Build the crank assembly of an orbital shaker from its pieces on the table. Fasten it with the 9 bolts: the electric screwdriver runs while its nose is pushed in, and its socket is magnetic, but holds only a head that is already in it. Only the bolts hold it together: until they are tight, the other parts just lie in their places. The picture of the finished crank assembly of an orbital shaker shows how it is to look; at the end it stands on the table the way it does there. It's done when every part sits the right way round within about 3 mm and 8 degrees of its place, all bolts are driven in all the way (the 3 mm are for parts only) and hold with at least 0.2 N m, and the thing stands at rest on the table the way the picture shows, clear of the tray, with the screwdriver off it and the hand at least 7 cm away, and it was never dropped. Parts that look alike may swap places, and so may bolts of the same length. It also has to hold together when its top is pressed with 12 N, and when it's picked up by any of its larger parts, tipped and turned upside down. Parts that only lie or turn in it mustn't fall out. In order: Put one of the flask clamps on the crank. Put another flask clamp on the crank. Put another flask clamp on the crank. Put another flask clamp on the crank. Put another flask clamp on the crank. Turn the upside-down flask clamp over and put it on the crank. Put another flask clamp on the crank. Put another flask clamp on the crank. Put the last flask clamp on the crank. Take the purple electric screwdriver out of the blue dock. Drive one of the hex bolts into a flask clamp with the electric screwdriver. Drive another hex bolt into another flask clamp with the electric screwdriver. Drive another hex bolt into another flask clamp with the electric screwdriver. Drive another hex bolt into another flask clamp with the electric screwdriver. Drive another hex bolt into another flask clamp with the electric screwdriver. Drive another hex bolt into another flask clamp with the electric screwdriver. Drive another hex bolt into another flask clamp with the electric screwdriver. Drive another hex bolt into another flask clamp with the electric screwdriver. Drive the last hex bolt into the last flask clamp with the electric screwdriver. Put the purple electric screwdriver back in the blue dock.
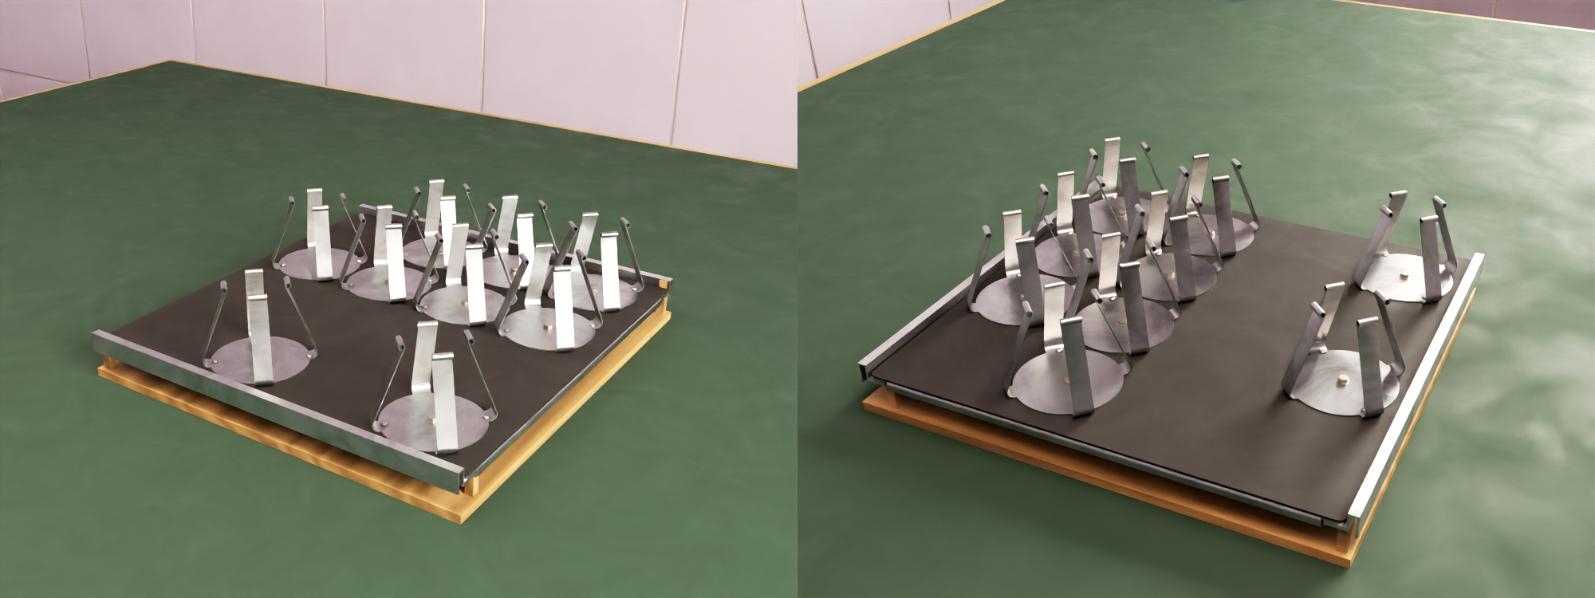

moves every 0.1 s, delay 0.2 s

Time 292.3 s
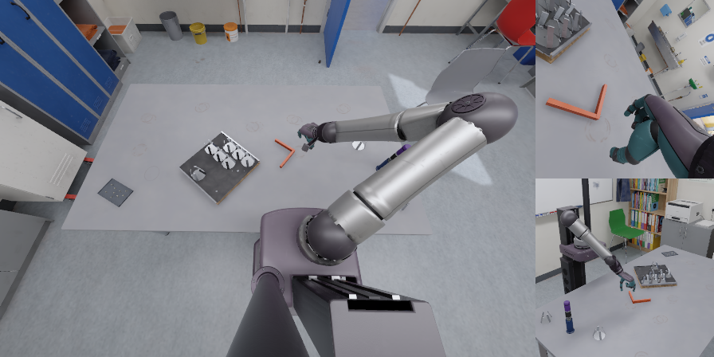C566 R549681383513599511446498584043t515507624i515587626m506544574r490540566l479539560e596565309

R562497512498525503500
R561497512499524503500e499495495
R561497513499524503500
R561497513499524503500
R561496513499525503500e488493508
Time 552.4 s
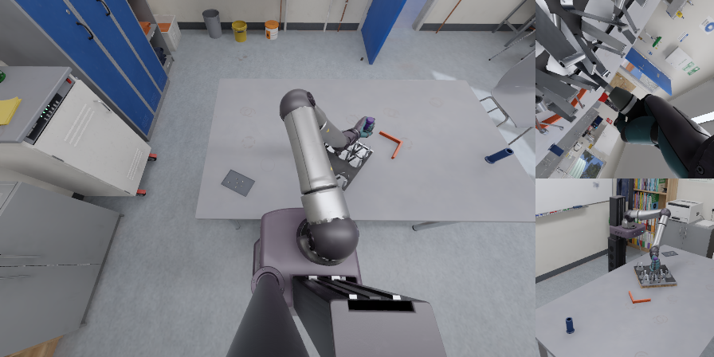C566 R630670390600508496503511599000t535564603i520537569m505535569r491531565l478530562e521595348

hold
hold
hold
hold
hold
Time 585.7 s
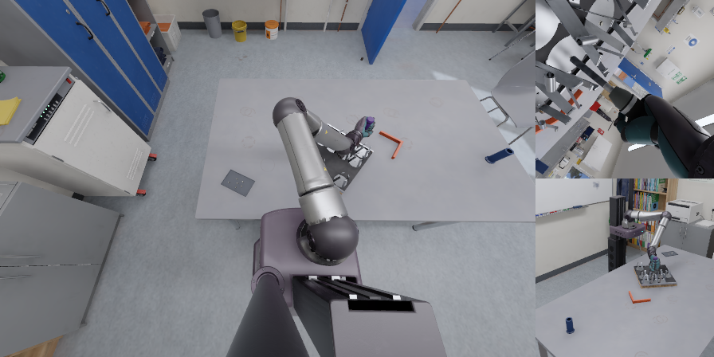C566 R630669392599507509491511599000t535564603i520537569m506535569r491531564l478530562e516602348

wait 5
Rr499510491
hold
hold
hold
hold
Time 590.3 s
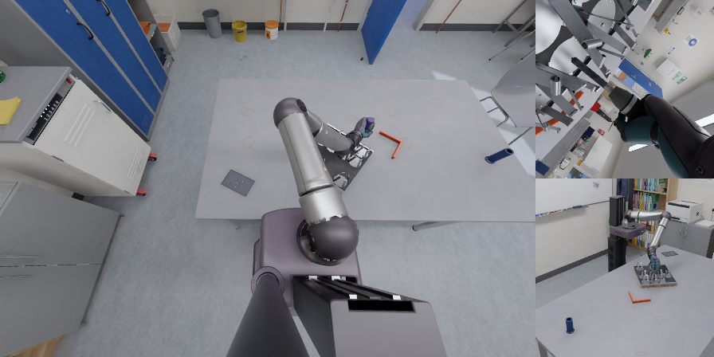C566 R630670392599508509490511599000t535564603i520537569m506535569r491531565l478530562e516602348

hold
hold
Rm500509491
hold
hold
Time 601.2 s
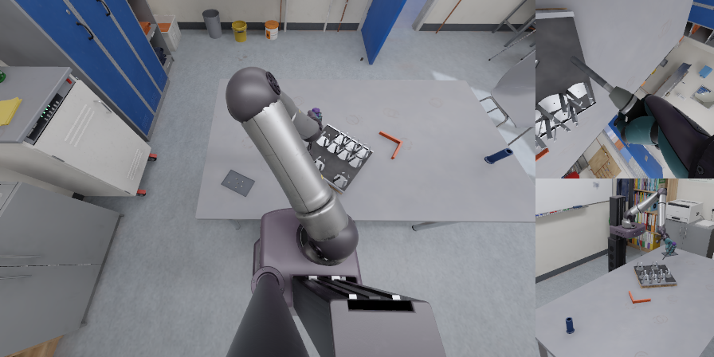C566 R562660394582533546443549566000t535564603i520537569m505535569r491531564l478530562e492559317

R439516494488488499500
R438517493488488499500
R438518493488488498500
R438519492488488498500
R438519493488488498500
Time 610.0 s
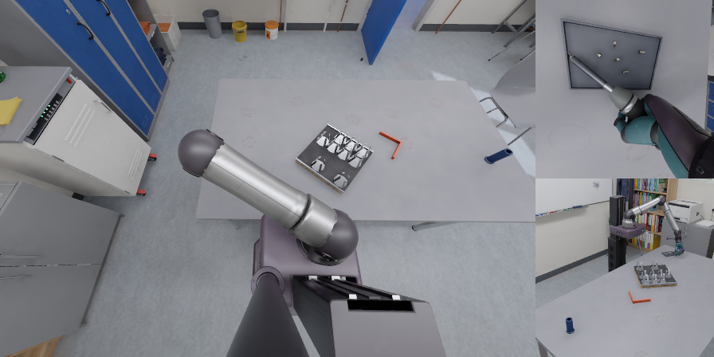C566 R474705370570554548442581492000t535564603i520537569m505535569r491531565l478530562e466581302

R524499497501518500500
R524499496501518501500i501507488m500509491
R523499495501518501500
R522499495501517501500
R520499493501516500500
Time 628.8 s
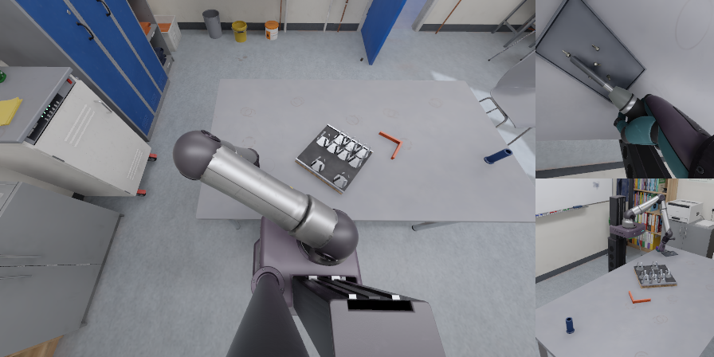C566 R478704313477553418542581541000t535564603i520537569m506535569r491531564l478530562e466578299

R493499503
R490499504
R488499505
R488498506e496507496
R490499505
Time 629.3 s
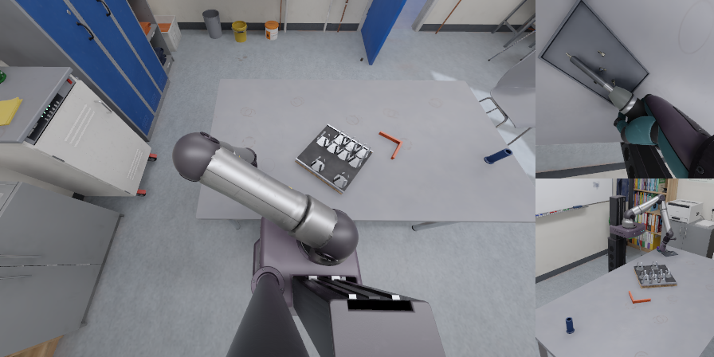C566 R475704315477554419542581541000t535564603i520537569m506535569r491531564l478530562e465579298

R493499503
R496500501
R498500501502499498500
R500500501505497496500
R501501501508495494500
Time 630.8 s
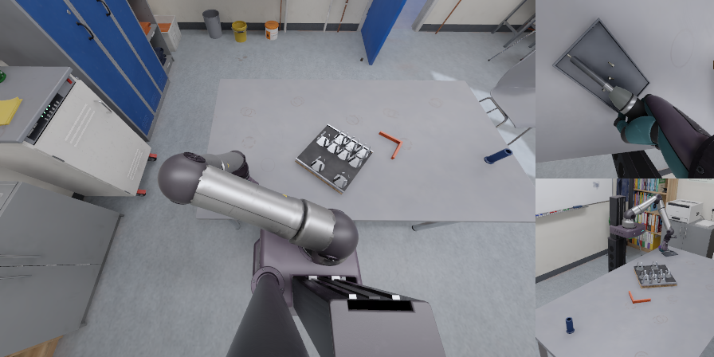C566 R473705317488566425546570555000t535564603i520537569m506535569r490531565l478530562e461580288

hold
R501497498m499509492r499510490
hold
hold
hold
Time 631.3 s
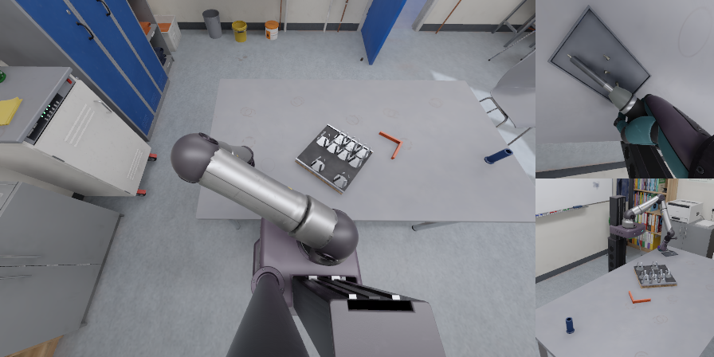C566 R474702315478553418543580541000t535564603i520537569m506535569r491531565l478530562e465578297

Rm500509491
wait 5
Rr499510490
hold
hold
hold
hold
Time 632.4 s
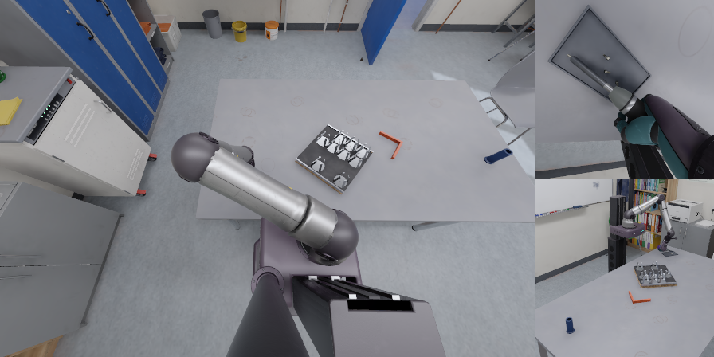C566 R474702315478553418543581541000t535564603i520537569m505535569r491531564l478530562e465578297

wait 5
Ri501508489
Rl500509487
hold
hold
hold
hold
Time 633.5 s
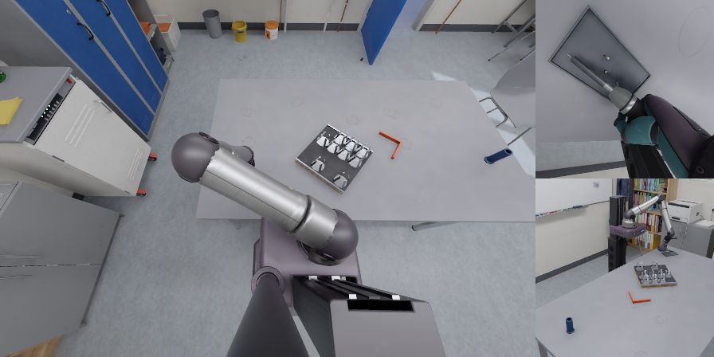C566 R474702315478553418543581541000t535564603i520537569m505535569r491531564l478530562e465578297

Rm500509491
hold
Ri500507488
hold
hold
Rl501509486
hold
Ri501507488
hold
hold
Rl500509486
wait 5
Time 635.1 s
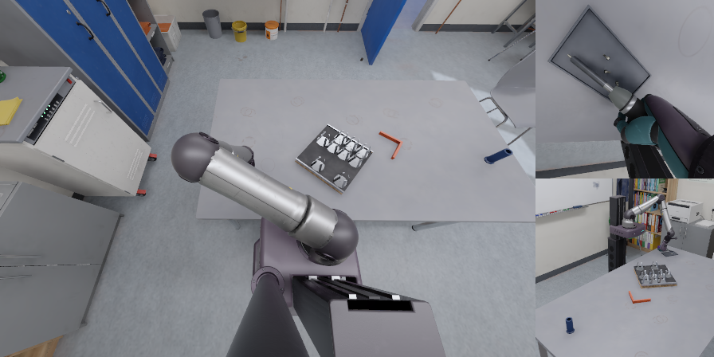C566 R474702315478553418543581541000t535564603i520537569m505535569r491531564l478530562e465578297

hold
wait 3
R502497500
R503492500501499500500e500498496
R508486503501498500500
R517480508501494500500
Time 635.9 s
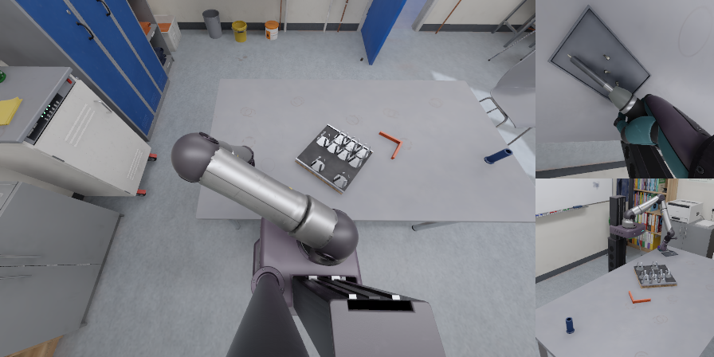C566 R474702315478553418543581541000t535564603i520537569m505535569r491531564l478530562e465578297

R529477515500490500500
R542478521500485499500e509492510
R551480525500482498500
R555482526500480498500
R556483526500480497500
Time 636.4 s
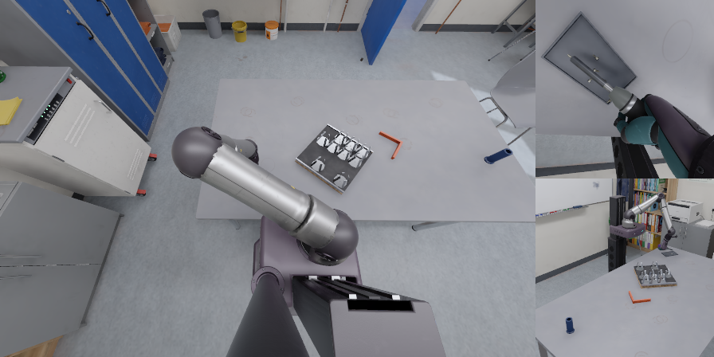C566 R482695319486553416539581545000t535564603i520537569m505535569r491531564l478530562e467574298

R556484527501480497500e509500515
R555485528501479497500i501507487
R554485531501479496500
R554486532501478496500
R553485533501478495500
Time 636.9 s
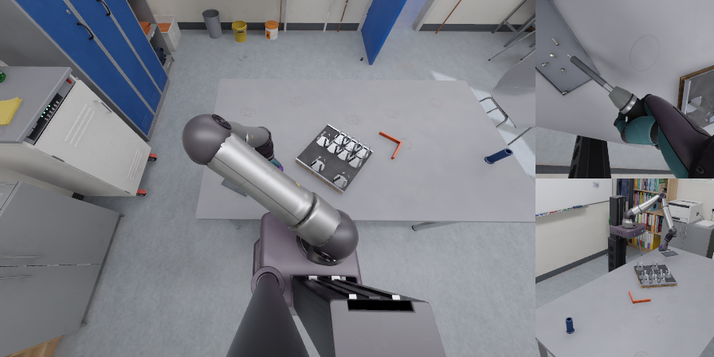C566 R505689330511553416528580554000t535564603i520537569m505535569r491531564l478530562e471573305

R553484533502478495500e508501513
R552482535502477495500
R552481536503477495500
R552482537504476494500
R551482536504476494500
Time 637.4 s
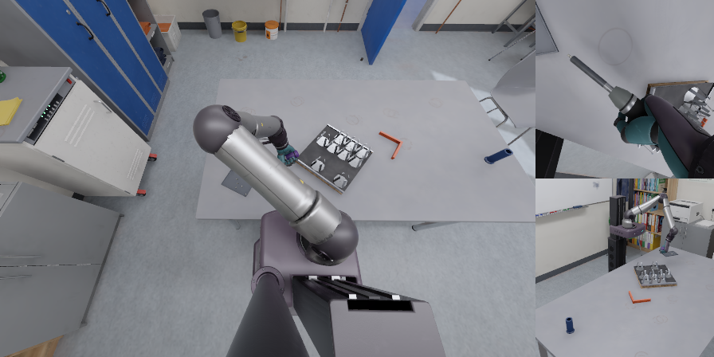C566 R527683344539552424515578561000t535564603i520537569m505535569r491531564l478530562e475573311

R551483535505475493500e509498509
R550483534506475493500
R550483533507474493500i500507488
R550482533508473493500
R550481531509473493500
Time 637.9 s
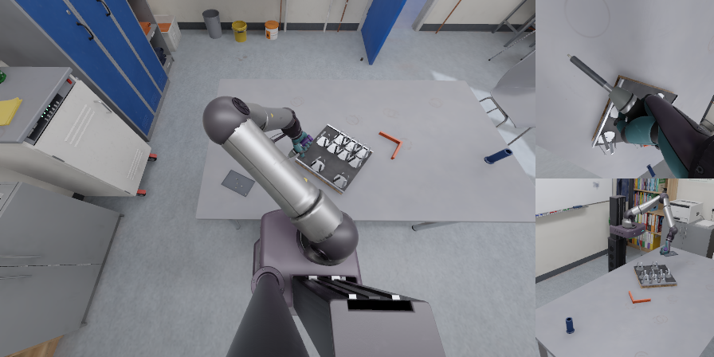C566 R549677359567550444500574567000t535564603i520537569m505535569r491531564l478530562e480572315

R550480530510472493500
R551480530512471493500
R553480530513469494500
R555480529515468494500
R556479527517467495500
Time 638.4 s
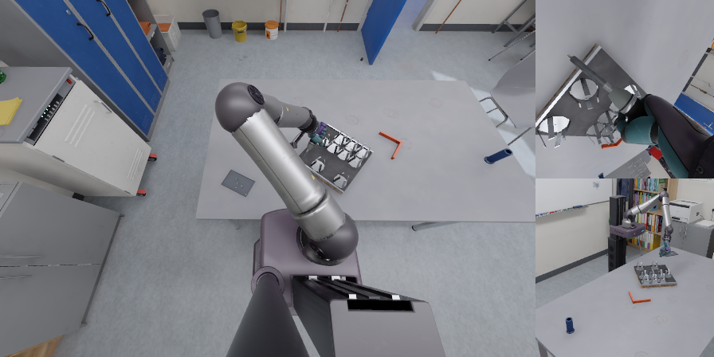C566 R571669374586546479481567572000t535564603i520537569m505535569r491531564l478530562e488567319

R555478524519466496500
R555477521520465497500e603469511
R555477518522465499500
R557478515523464501500
R559480511523464504500
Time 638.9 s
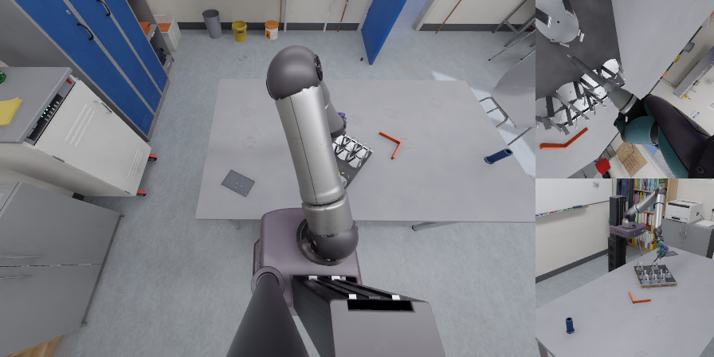C566 R593661387588537529454554570000t535564603i520537569m505535569r491531564l478530562e516554326

R561483508523464507500
R564486504523464509500
R564490500523465510500i501507488
R558497497520469511500
R546506496516475510500l500509486
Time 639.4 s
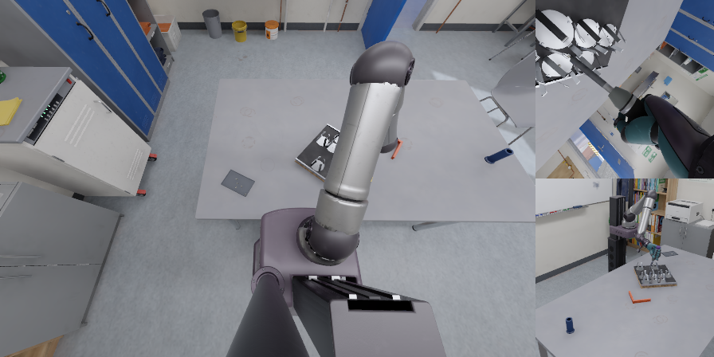C566 R616653395561521576422532553000t535564603i520537569m505535568r491531564l478530562e557558330

R529516496510483507500
R514525497
R504531498
R501532499
R500527499
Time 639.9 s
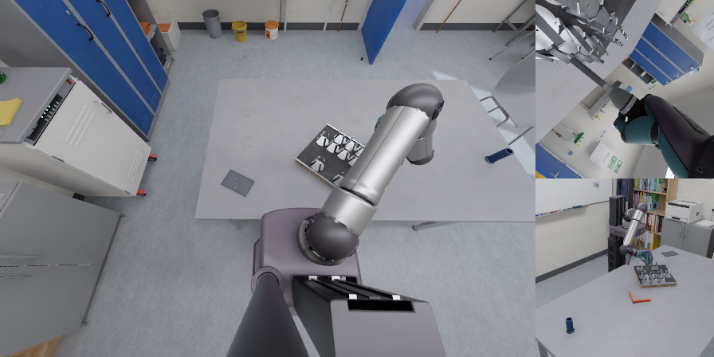C566 R632656395531508595406514530000t535564603i520537569m505535568r491531564l478530562e584578329

R500519499499500500500
R499510499m500509492
hold
hold
hold
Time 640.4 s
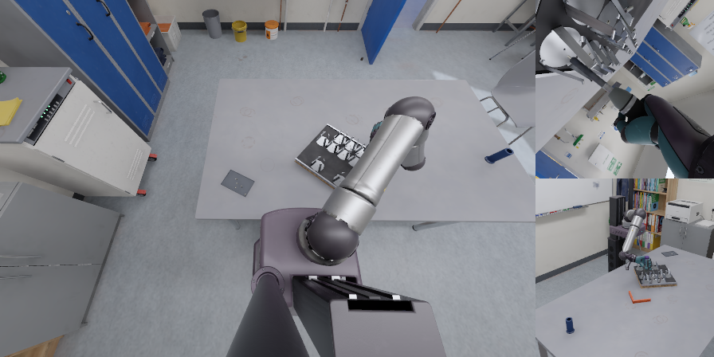C566 R632666395530508595405513529000t535564603i520537569m506535568r491531564l478530562e588587331

hold
hold
Rr500510491
hold
hold
Rr499510491
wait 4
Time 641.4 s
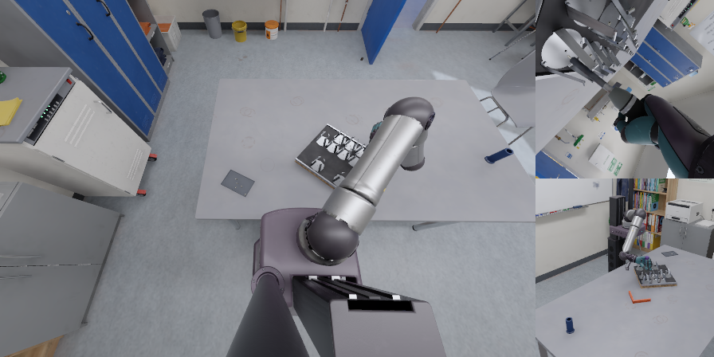C566 R632667395530508595405514529000t535564603i520537569m506535568r491531564l478530562e588587331

hold
Rr498510491
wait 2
R498499499i501507488
R497500499498500501500
R496502499
R497504499
R498504500
R499503500m499509492
R499502500
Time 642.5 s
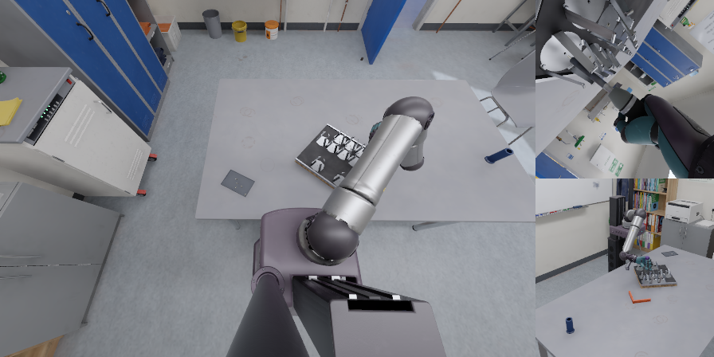C566 R632668395530510595405513529000t535564603i520537569m506535568r491531564l478530562e587587331

R500501499
hold
R500499500r499510491
R499499500
R498499501m500509492
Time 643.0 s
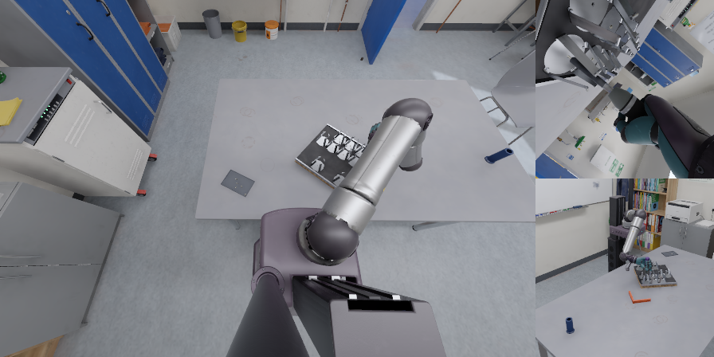C566 R632669395530510595405513529000t535564603i520537569m505535568r491531564l478530562e588588331

R497499500
hold
R498498498
R499498497
R500498497
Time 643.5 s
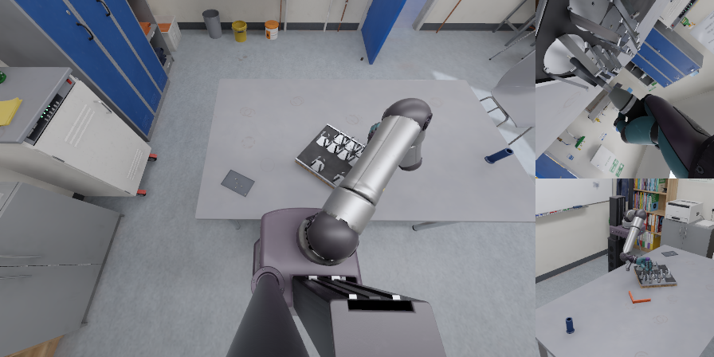C566 R631669396530510595405513529000t535564603i520537569m505535568r491531564l478530562e587588331

R501499498
R501499499
hold
R498499499
hold
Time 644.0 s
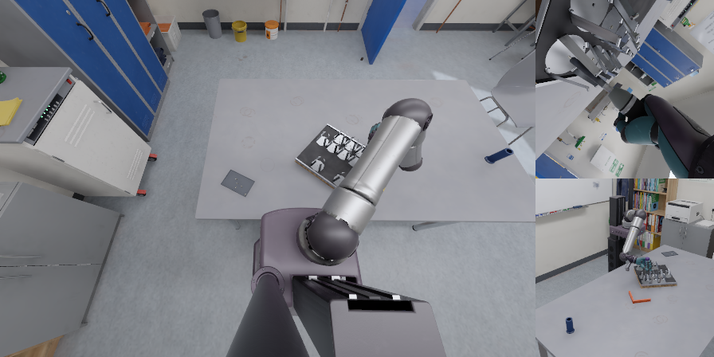C566 R632669395530510595405513529000t535564603i520537569m505535568r491531564l478530562e588588331

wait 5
Rr500510491
hold
hold
hold
Rm500509493
Rr499510491
hold
hold
Rm500509492
Rr498510491
hold
hold
hold
R500500500
R500502500
hold
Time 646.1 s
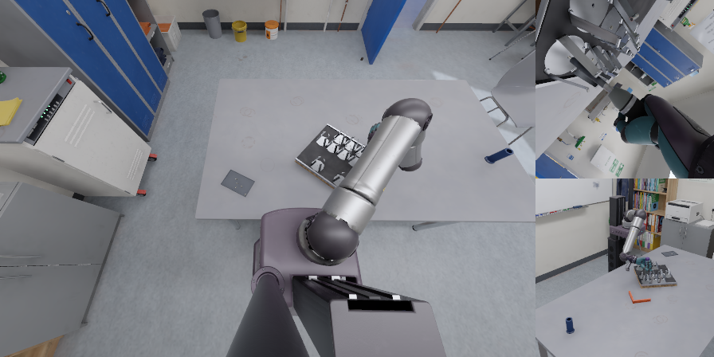C566 R632669395530510595405513529000t535564603i520537569m506535569r491531564l478530562e588588331

R499502499
R498501499
R497501499
hold
R498501499
R500500500
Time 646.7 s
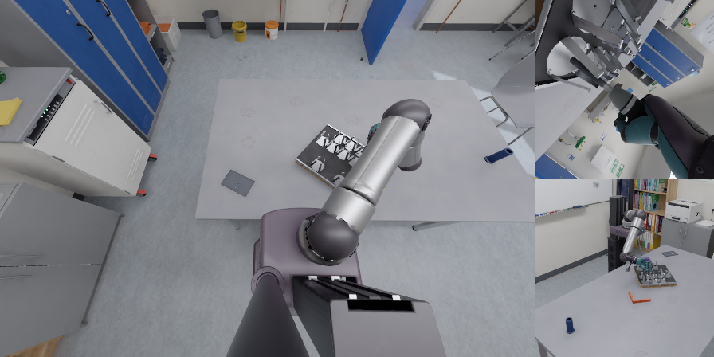C566 R632670396530510595405514529000t535564603i520537569m506535569r491531564l478530562e588589332

R502500501
Rr499510491
R501499500
R499499498
R498499496
hold
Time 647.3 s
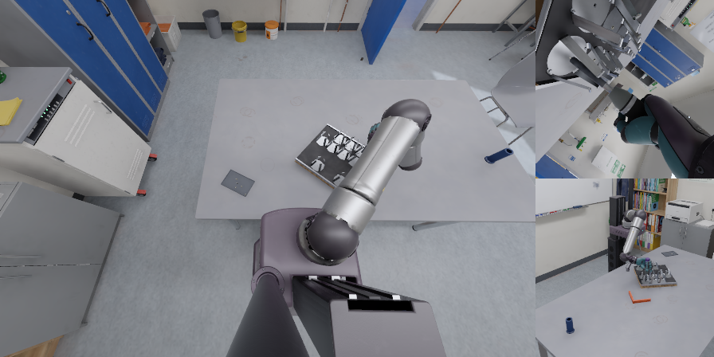C566 R632670396530511595405513529000t535564603i520537569m506535569r491531564l478530562e588589332

hold
R498499500
R498499502
R498500502
hold
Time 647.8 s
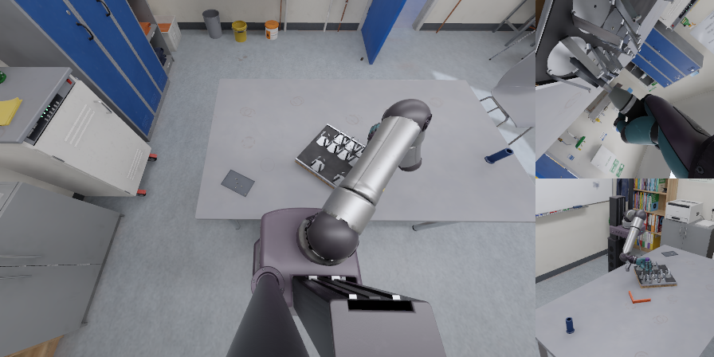C566 R632670395530510595405513529000t535564603i520537569m506535569r491531564l478530562e588589331

R499499500
R500499499r500510491
Rl500509485
R500499499501500500500
R499499499
Rl500509486
Rr499510491
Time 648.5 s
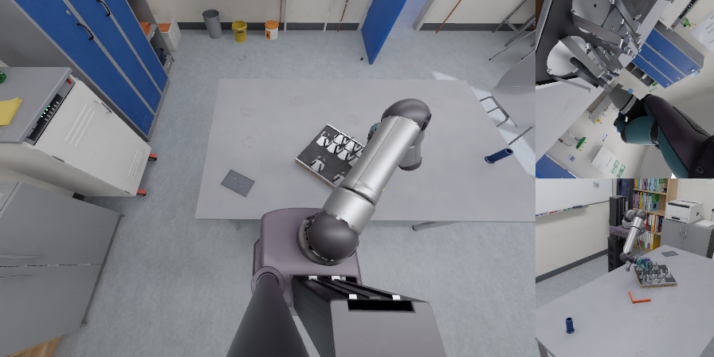C566 R632670396530511595405514529000t535564603i520537568m506535569r491531564l478530562e588589332

hold
hold
hold
Rm499509492r498510491
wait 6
Rm500509492l501509486
hold
hold
hold
hold
R500500499r499510491
R500501499
R500503499
Rm500509492
hold
hold
R500502500i500508489
hold
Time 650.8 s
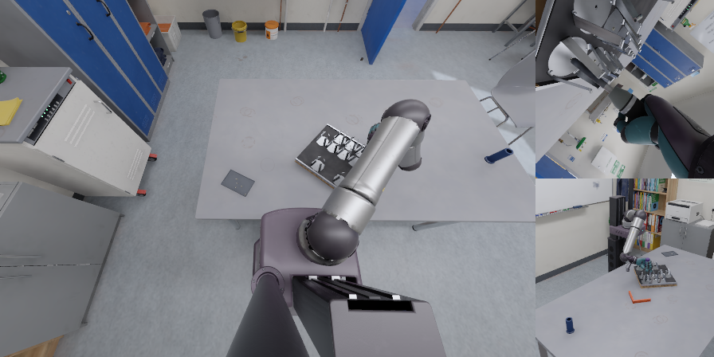C566 R632671396530511595405513529000t535564603i520537568m505535568r491531564l479530562e588590332

hold
Rl500509487
hold
hold
Ri501508489r500510491
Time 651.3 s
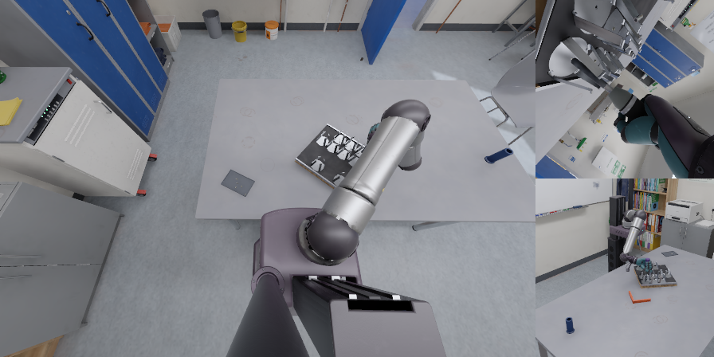C566 R632671396530511595405513528000t535564603i519537569m505535568r491531564l478530562e588590332

hold
R499502499
hold
hold
hold
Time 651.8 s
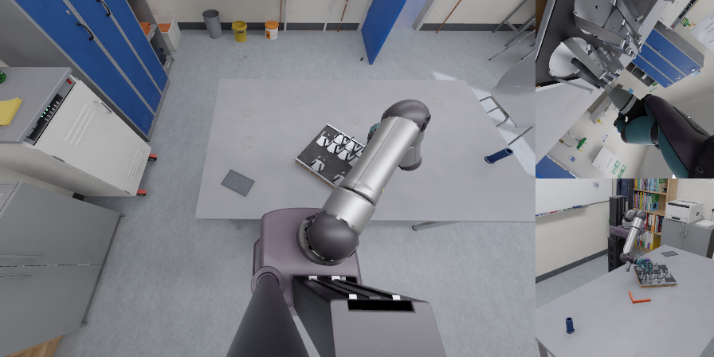C566 R632671396530511595405513528000t535564603i520537569m505535569r491531564l478530562e588590332

Rr499510491
hold
hold
Ri502507488
R500501499
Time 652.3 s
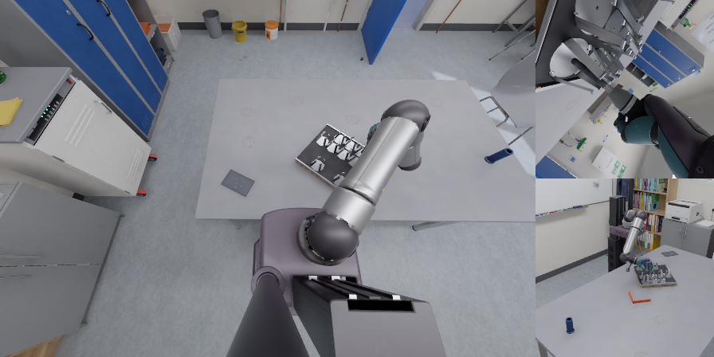C566 R632671396530512595405513528000t535564603i520537569m505535569r491532564l478530562e588590332

hold
Rr498510491
R500502499
hold
R499501499
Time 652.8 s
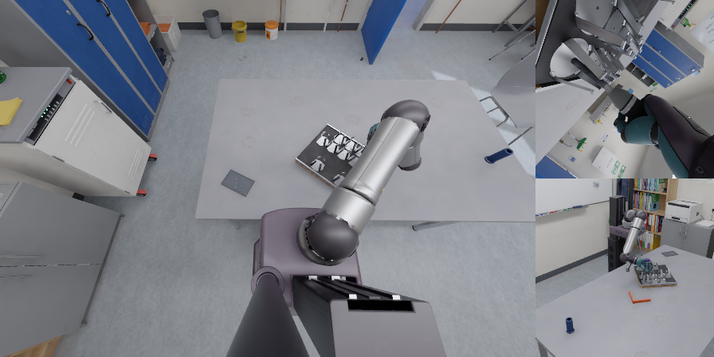C566 R632671396530511595405513528000t535564603i520537569m505535569r491531564l478530562e588590332

Ri501507488
R499501499
hold
Rr499510491
R500502499l500509486
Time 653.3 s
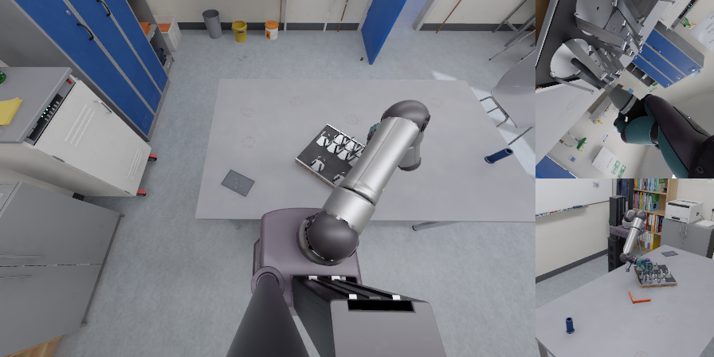C566 R632672396530511595405513528000t535564603i520537569m505536569r491532565l478531562e588590332

Ri500507488
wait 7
Rr500510491
Ri501507488l501509485e497508504
hold
hold
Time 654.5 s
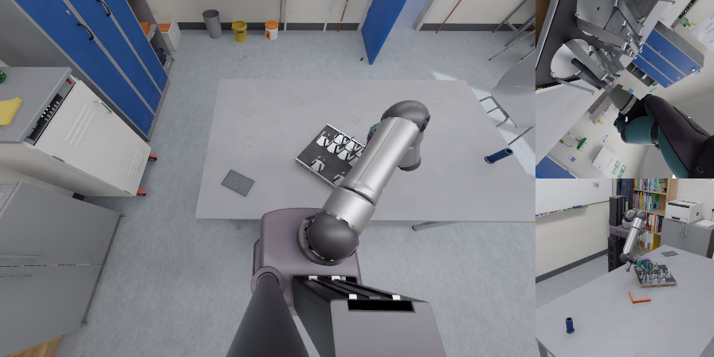C566 R632672396530512595405513528000t535564603i520537569m505535569r491532564l478530562e588590332

hold
R499500499
R499498498r499510490
R498494497l500509486
R498490497
R498486497
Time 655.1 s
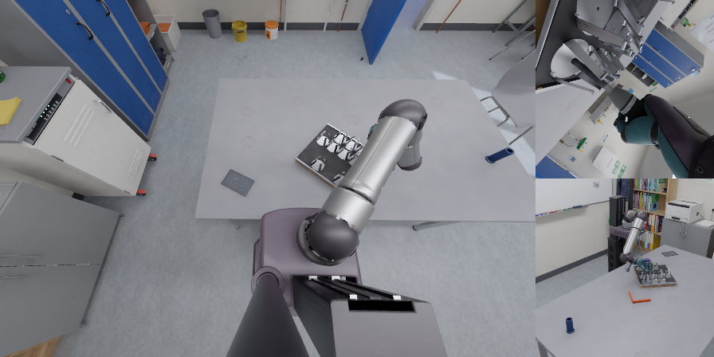C566 R632671396530512595405513529000t535564603i520537569m505535569r491532564l479530562e587590333

R498483498m500509491
R499485498r498510491
hold
hold
R499498499
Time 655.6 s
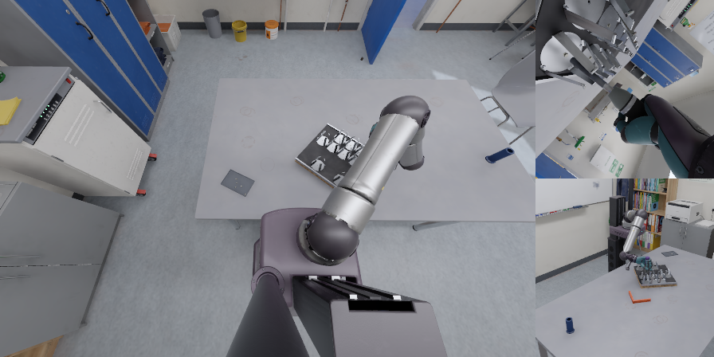C566 R631666395530510595405513529000t535564603i520537569m506535568r491531564l478530562e586587332

hold
Rm500509492
hold
Rr499510491
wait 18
Rm499509492
hold
hold
hold
hold
Rm500509492
hold
hold
hold
hold
hold
hold
Rl500509487
hold
hold
hold
hold
hold
hold
hold
hold
hold
hold
hold
Rm500509492r500510491
hold
hold
Rr499510491
hold
hold
hold
hold
hold
Rl500509486
Rr498510491
hold
hold
hold
hold
hold
Rr499510491
hold
hold
hold
hold
hold
hold
hold
hold
hold
hold
Rl501509486
hold
hold
hold
hold
hold
hold
hold
hold
Rl500509486
hold
hold
hold
hold
hold
hold
hold
hold
hold
hold
hold
hold
hold
hold
hold
Rr500510491
hold
hold
hold
hold
Rr499510491
hold
hold
R499498499
R499493499r498510490
R500485500
R500471500
R499459500l500509487
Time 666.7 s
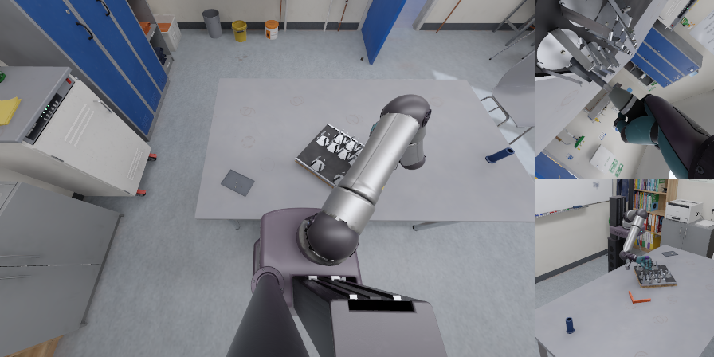C566 R632665395530510595405513529000t535564603i520537569m506535569r491531564l478530562e585586332

R493455500498501499500
R484458502496503497500r499510491
R468471504491507493500
R453484505488510490500
R442496506484513487500
